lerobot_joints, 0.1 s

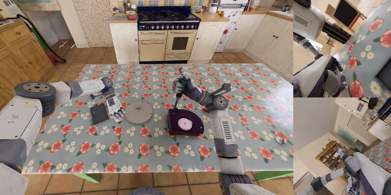R joints 14 17 1 103 111 -62 20, 505 -109 1065, -28 94 18, 95 25 19, 0, tips 68 94 79, 22 42 73, 5 38 70, -11 35 67, -27 38 68. L joints 80 26 -115 55 -35 92 26, 509 160 804, -12 -38 -92, 94 25 -22, 5, tips 18 -32 107, 18 -61 108, 6 -44 74, -10 -40 66, -21 -39 60. Torso joints 680. Base. Camera 130 0 1392, 68 0 -73, 0 -100 0
{"right_j1.pos": 14.1, "right_j2.pos": 17.0, "right_j3.pos": 1.1, "right_j4.pos": 102.9, "right_j5.pos": 111.4, "right_j6.pos": -62.3, "right_j7.pos": 20.2, "right_grip.pos": 0, "right_thumb_x.pos": 67.5, "right_thumb_y.pos": 93.9, "right_thumb_z.pos": 79.2, "right_index_x.pos": 22.1, "right_index_y.pos": 42.0, "right_index_z.pos": 73.2, "right_middle_x.pos": 4.9, "right_middle_y.pos": 38.0, "right_middle_z.pos": 69.6, "right_ring_x.pos": -11.3, "right_ring_y.pos": 35.1, "right_ring_z.pos": 67.2, "right_little_x.pos": -27.3, "right_little_y.pos": 38.0, "right_little_z.pos": 68.1, "left_j1.pos": 80.1, "left_j2.pos": 26.2, "left_j3.pos": -115.3, "left_j4.pos": 54.6, "left_j5.pos": -34.7, "left_j6.pos": 92.1, "left_j7.pos": 26.4, "left_grip.pos": 5, "left_thumb_x.pos": 17.8, "left_thumb_y.pos": -32.5, "left_thumb_z.pos": 106.7, "left_index_x.pos": 18.0, "left_index_y.pos": -61.3, "left_index_z.pos": 107.7, "left_middle_x.pos": 6.4, "left_middle_y.pos": -43.7, "left_middle_z.pos": 73.7, "left_ring_x.pos": -10.0, "left_ring_y.pos": -40.0, "left_ring_z.pos": 66.1, "left_little_x.pos": -21.4, "left_little_y.pos": -39.3, "left_little_z.pos": 59.7, "t1.pos": 680.3, "forward.pos": 0.0, "left.pos": 0.0, "turn_left.pos": 0.0}

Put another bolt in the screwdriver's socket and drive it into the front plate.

{"right_j1.pos": 14.0, "right_j2.pos": 17.0, "right_j3.pos": 1.0, "right_j4.pos": 102.7, "right_j5.pos": 111.3, "right_j6.pos": -62.4, "right_j7.pos": 19.8, "right_grip.pos": 0, "right_thumb_x.pos": 64.0, "right_thumb_y.pos": 95.7, "right_thumb_z.pos": 79.3, "right_index_x.pos": 22.4, "right_index_y.pos": 42.4, "right_index_z.pos": 70.2, "right_middle_x.pos": 4.9, "right_middle_y.pos": 39.4, "right_middle_z.pos": 64.0, "right_ring_x.pos": -11.5, "right_ring_y.pos": 37.2, "right_ring_z.pos": 63.1, "right_little_x.pos": -27.5, "right_little_y.pos": 39.0, "right_little_z.pos": 64.4, "left_j1.pos": 82.9, "left_j2.pos": 25.0, "left_j3.pos": -119.4, "left_j4.pos": 51.2, "left_j5.pos": -40.8, "left_j6.pos": 94.9, "left_j7.pos": 26.3, "left_grip.pos": 5, "left_thumb_x.pos": 17.8, "left_thumb_y.pos": -32.3, "left_thumb_z.pos": 106.8, "left_index_x.pos": 17.8, "left_index_y.pos": -61.5, "left_index_z.pos": 107.6, "left_middle_x.pos": 6.4, "left_middle_y.pos": -43.7, "left_middle_z.pos": 73.2, "left_ring_x.pos": -10.0, "left_ring_y.pos": -40.0, "left_ring_z.pos": 65.9, "left_little_x.pos": -21.3, "left_little_y.pos": -39.3, "left_little_z.pos": 59.7, "t1.pos": 682.7, "forward.pos": 0.0, "left.pos": 0.2, "turn_left.pos": 0.0}
